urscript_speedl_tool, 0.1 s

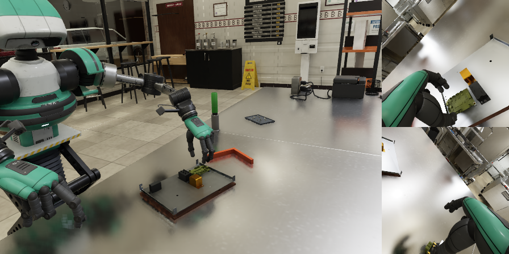R -285 321 438, 8 100 -5, 99 -9 -11, 96, tips 15 -8 124, 24 102 125, 6 103 126, -10 41 66, -21 39 59. L 3 406 866, -1 100 0, -66 0 75, 52, tips 15 -13 124, 24 -80 125, 6 -80 125, -10 -40 66, -22 -39 59. Base. Camera 484, -2 32 95, 100 6 0

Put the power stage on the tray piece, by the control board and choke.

speedl(in_tool([-0.143, -0.037, 0.110, 0.21, -0.27, 0.62]), a=5) # right
rq_move(68) # right
set_thumb([0.001, 0.120, 0.013]) # right
set_index([-0.010, -0.056, 0.011]) # right
set_middle([0.000, -0.061, 0.000]) # right
set_ring([0.000, -0.002, -0.021]) # right
set_little([0.009, -0.002, -0.028]) # right
speedl(in_tool([0.000, 0.000, 0.000, 0.00, 0.00, 0.00]), a=5) # left
rq_move(119) # left
set_thumb([0.000, 0.000, 0.000]) # left
set_index([0.000, 0.000, 0.000]) # left
set_middle([0.000, 0.000, 0.000]) # left
set_ring([0.000, 0.000, 0.000]) # left
set_little([0.000, 0.000, 0.000]) # left
set_base([0.000, 0.000, 0.00])
